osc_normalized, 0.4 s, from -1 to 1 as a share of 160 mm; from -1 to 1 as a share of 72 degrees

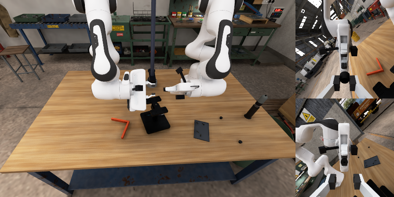R 489 -46 348, 0 100 -1, 71 -1 -71, 32. L 487 26 348, 1 -100 -1, -71 0 -71, 17. Camera 991 -105 770, -72 5 -69, 6 100 1

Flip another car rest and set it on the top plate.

[0.001, -0.055, -0.001, 0.000, 0.000, 0.000, 0.20, 0.005, 0.063, 0.002, 0.000, 0.000, 0.000, 0.67]
